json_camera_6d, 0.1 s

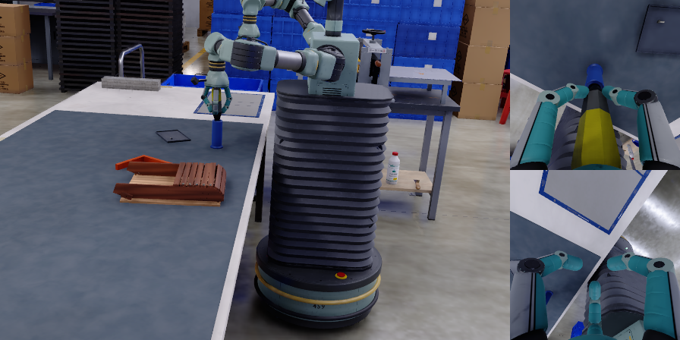R -32 -496 2578, -6 94 33, 99 8 -6, 40, tips 0 -28 132, 24 14 133, -24 14 132. L -144 -220 2156, -5 94 32, -87 -20 45, 28, tips 0 21 144, 17 -9 144, -22 -13 145. Base. Camera 652, 5 -94 -33
{"right": {"position": [-0.032, -0.496, 2.578], "rotation": [0.083, -0.322, 0.943, 0.995, 0.080, -0.061], "gripper": 0.040, "thumb": [0.000, -0.028, 0.132], "index": [0.024, 0.014, 0.133], "middle": [-0.024, 0.014, 0.132]}, "left": {"position": [-0.144, -0.220, 2.156], "rotation": [-0.486, 0.263, -0.833, -0.873, -0.196, 0.447], "gripper": 0.028, "thumb": [0.000, 0.021, 0.144], "index": [0.017, -0.009, 0.144], "middle": [-0.022, -0.013, 0.145]}, "base": [0.000, 0.000, 0.000]}

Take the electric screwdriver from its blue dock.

{"right": {"position": [-0.031, -0.496, 2.578], "rotation": [0.082, -0.321, 0.943, 0.995, 0.080, -0.060], "gripper": 0.040, "thumb": [0.000, -0.028, 0.132], "index": [0.023, 0.014, 0.132], "middle": [-0.024, 0.013, 0.132]}, "left": {"position": [-0.140, -0.261, 2.143], "rotation": [-0.486, 0.262, -0.834, -0.873, -0.197, 0.447], "gripper": 0.013, "thumb": [0.000, 0.001, 0.132], "index": [-0.012, 0.004, 0.124], "middle": [0.011, 0.006, 0.122]}, "base": [0.000, 0.000, 0.000]}
